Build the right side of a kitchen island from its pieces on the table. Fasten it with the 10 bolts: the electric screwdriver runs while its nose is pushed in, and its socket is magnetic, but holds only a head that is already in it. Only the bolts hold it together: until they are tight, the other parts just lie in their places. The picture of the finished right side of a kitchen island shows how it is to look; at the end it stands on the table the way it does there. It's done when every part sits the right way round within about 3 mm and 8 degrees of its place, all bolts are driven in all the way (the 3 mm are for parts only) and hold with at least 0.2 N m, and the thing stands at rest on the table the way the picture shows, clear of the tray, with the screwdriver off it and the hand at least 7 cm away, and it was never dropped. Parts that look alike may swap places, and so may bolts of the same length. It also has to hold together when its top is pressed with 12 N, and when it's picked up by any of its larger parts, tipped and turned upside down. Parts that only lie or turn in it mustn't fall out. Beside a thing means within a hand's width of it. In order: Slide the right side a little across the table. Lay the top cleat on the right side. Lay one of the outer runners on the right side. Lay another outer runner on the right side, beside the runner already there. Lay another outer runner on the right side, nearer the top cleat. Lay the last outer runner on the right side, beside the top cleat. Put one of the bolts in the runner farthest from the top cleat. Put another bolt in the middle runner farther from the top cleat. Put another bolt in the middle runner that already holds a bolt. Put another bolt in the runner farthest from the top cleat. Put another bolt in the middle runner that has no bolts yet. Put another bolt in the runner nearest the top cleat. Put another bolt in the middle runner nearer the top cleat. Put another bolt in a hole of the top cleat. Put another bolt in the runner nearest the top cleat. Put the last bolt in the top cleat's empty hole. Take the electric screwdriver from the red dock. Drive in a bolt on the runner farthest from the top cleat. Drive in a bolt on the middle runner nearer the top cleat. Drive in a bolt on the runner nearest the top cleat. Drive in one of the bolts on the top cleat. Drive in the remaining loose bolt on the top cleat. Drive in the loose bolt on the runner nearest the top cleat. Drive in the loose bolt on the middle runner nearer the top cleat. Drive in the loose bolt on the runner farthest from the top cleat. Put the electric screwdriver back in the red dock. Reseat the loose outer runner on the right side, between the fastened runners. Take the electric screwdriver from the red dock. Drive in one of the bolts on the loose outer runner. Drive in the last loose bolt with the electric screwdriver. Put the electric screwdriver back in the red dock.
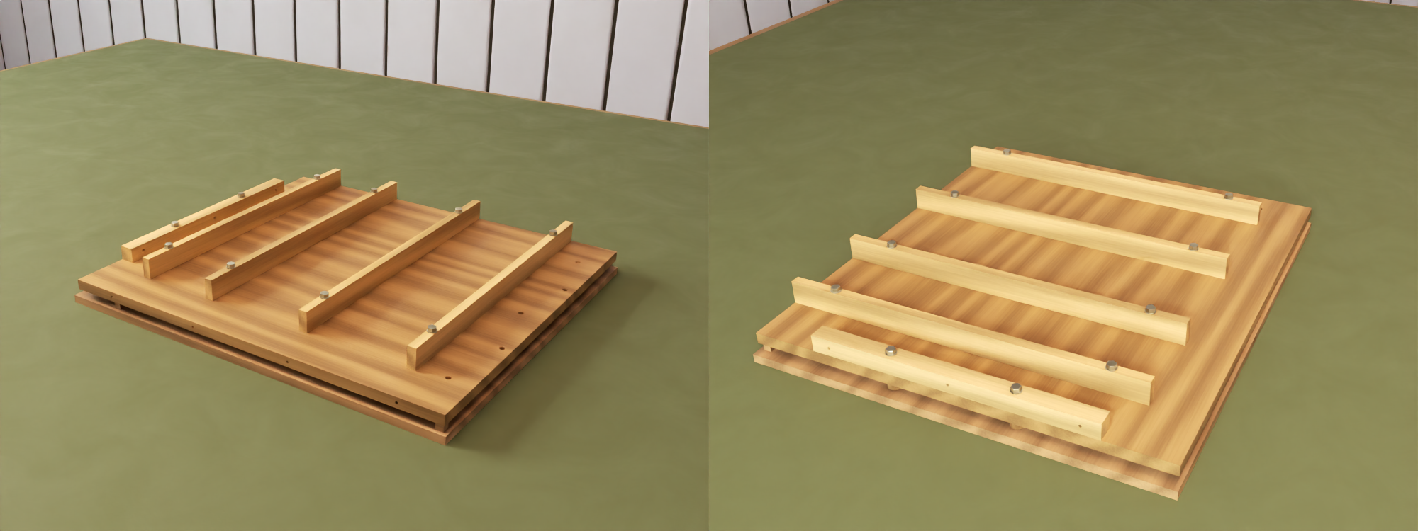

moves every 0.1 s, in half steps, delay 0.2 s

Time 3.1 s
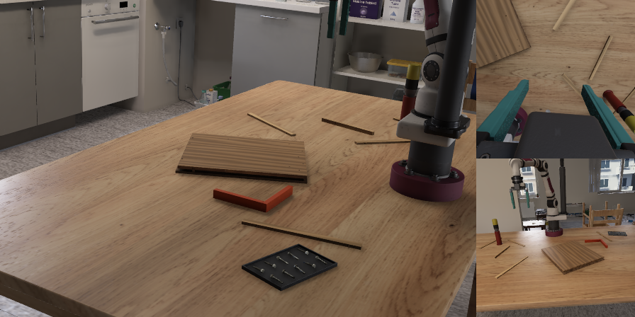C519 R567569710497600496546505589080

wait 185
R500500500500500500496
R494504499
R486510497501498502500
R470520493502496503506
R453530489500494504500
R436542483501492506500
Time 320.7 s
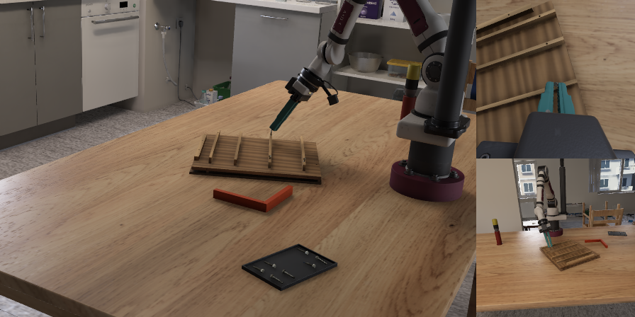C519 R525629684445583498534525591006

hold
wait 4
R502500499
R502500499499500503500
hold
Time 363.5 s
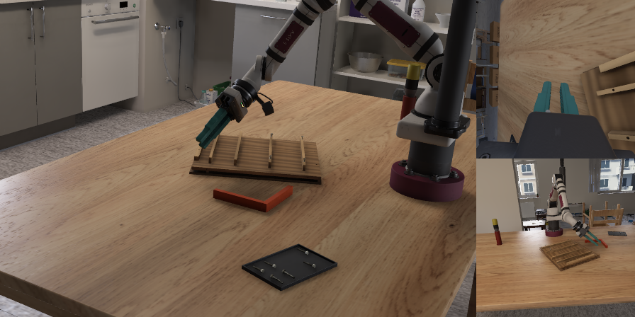C519 R477623616445559442529580553013

R488502383473492479500
R496502383474492476500
R505504384476492473500
R513504384479492470500
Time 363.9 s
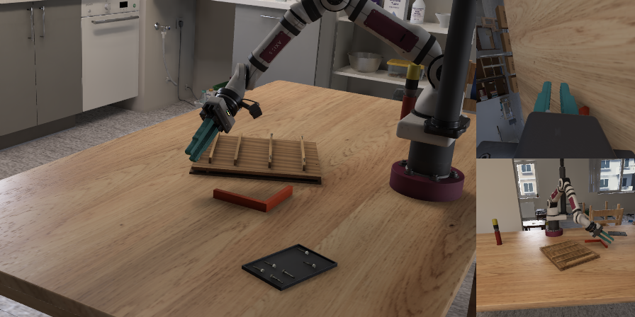C519 R475624591457555428540583540013

R517506383482492471500
R524508384483492468500
R531508387486490466500
R536508391489490467500
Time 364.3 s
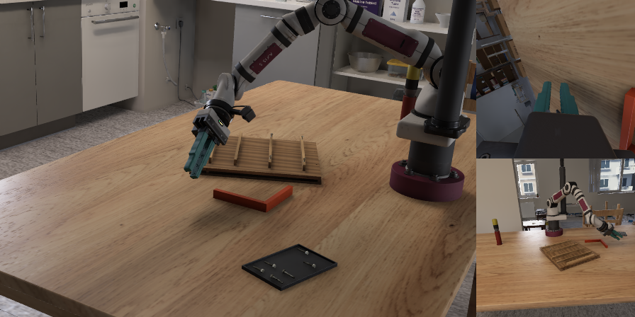C519 R480625567473553420556577532013

R544510393491492466500
R551514396492492465500
R556516397496492463500
R559516402498492463500
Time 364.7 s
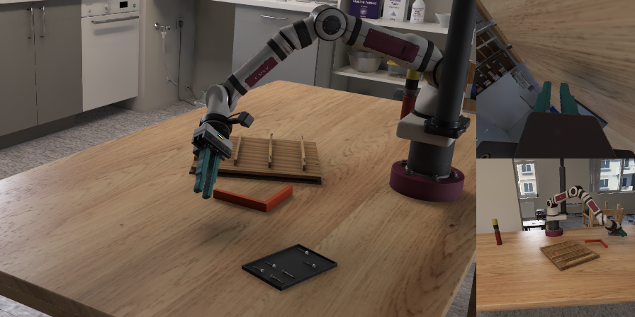C519 R490628544492553416571562532013

R563514404503492463500
R570514407506492464500
R575516411507492463500
R580516417508492464500
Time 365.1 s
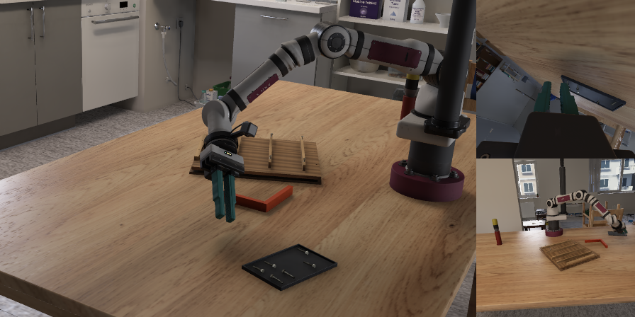C519 R504631525511555417583541538013

R580518424512494467500
R575518432513494468500
R565520446512496474500
R551518461509496480500
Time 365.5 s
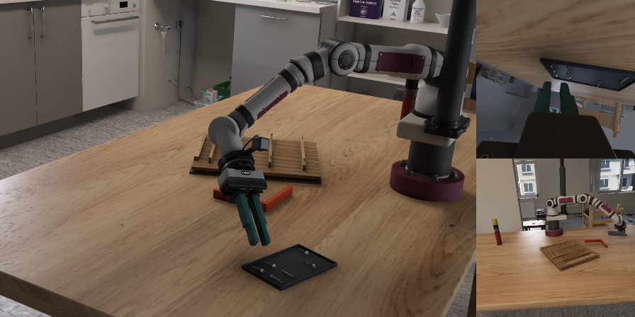C519 R521634509529557423588516545013

R533516477505498490500
R516512488503500493500
R507508496501500497500
R502502499
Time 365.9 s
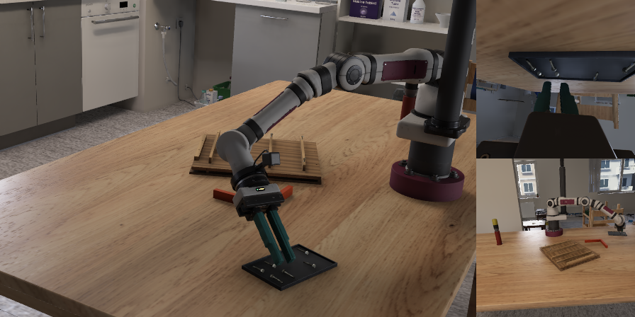C519 R529638504536558427588505547013

hold
hold
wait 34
R498504501
R497510499
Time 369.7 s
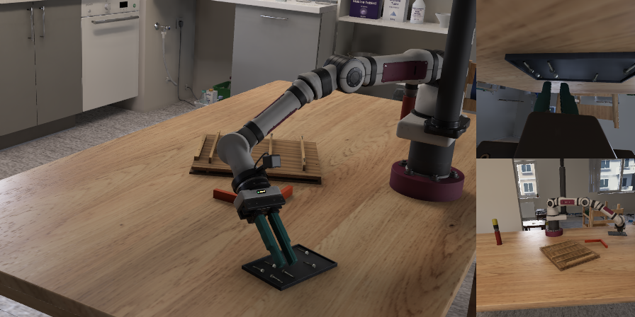C519 R529638504536558427588505547013

R497512499500498500500
R500514500
R500512500
R500510500
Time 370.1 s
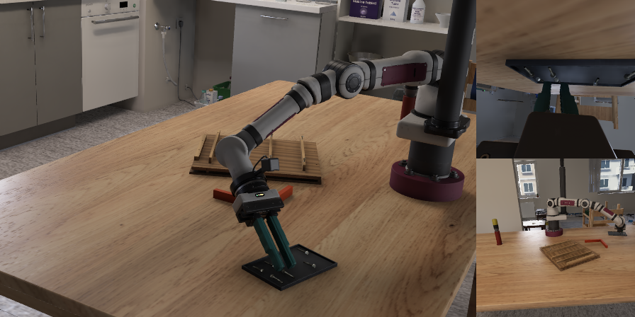C519 R529640504537558427588505548013

hold
hold
hold
hold
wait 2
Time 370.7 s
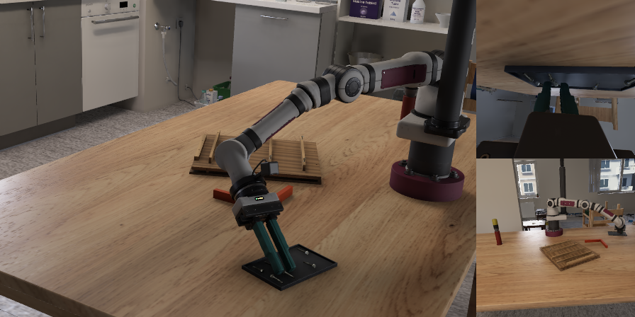C519 R529641504537558427588505548013

R500502500500500500496
hold
R500502500500500500497
hold
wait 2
